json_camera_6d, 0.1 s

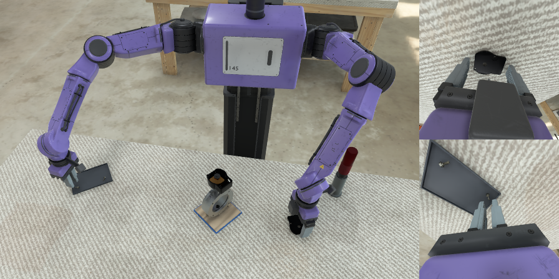R -505 154 1221, -3 68 73, -30 69 -66, 16. L 294 270 1098, 2 69 72, -22 -70 68, 85. Camera 1008, -3 -70 -72
{"right": {"position": [-0.505, 0.154, 1.221], "rotation": [0.955, 0.233, -0.184, -0.296, 0.693, -0.657], "gripper": 0.016}, "left": {"position": [0.294, 0.270, 1.098], "rotation": [-0.976, 0.171, -0.133, -0.215, -0.702, 0.679], "gripper": 0.085}}

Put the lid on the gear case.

{"right": {"position": [-0.505, 0.154, 1.221], "rotation": [0.955, 0.232, -0.184, -0.295, 0.693, -0.658], "gripper": 0.016}, "left": {"position": [0.295, 0.276, 1.105], "rotation": [-0.976, 0.171, -0.134, -0.216, -0.701, 0.679], "gripper": 0.085}}
